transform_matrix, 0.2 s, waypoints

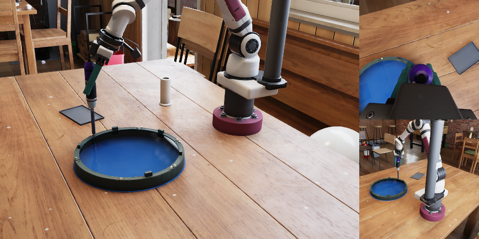R 493 -69 186, 40 -18 -90, -40 -92 1, 30. Camera 787 1018 585, -44 -80 -41, -88 47 3
matrix: 0.824 -0.400 0.401 0.493 -0.357 -0.916 -0.181 -0.069 0.440 0.006 -0.898 0.186; gripper: 0.030

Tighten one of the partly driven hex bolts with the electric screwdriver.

matrix: 0.825 -0.401 0.398 0.493 -0.359 -0.916 -0.180 -0.069 0.437 0.005 -0.899 0.181; gripper: 0.000
